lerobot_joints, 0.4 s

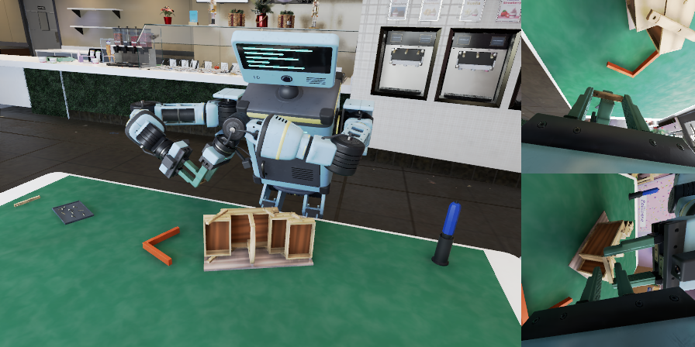R joints 117 73 -88 117 133 -46 27, 473 -192 963, 14 84 -52, -4 53 85, 24. L joints 120 1 -78 87 88 -70 -12, 474 -175 967, 4 -52 -85, 99 -9 11, 52. Torso joints 352. Base. Camera 1344 275 1386, -89 -27 -38, -30 95 3
{"right_j1.pos": 117.0, "right_j2.pos": 72.7, "right_j3.pos": -87.6, "right_j4.pos": 117.0, "right_j5.pos": 133.1, "right_j6.pos": -45.7, "right_j7.pos": 27.2, "right_grip.pos": 22, "left_j1.pos": 119.6, "left_j2.pos": 1.3, "left_j3.pos": -77.8, "left_j4.pos": 86.5, "left_j5.pos": 88.2, "left_j6.pos": -70.2, "left_j7.pos": -12.2, "left_grip.pos": 48, "t1.pos": 351.8, "forward.pos": 0.0, "left.pos": 0.0, "turn_left.pos": 0.0}

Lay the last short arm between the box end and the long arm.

{"right_j1.pos": 123.4, "right_j2.pos": 74.4, "right_j3.pos": -87.2, "right_j4.pos": 115.9, "right_j5.pos": 129.1, "right_j6.pos": -55.8, "right_j7.pos": 33.5, "right_grip.pos": 25, "left_j1.pos": 119.7, "left_j2.pos": 1.6, "left_j3.pos": -78.1, "left_j4.pos": 86.0, "left_j5.pos": 88.8, "left_j6.pos": -71.3, "left_j7.pos": -12.9, "left_grip.pos": 38, "t1.pos": 353.8, "forward.pos": 0.0, "left.pos": 0.0, "turn_left.pos": 0.0}
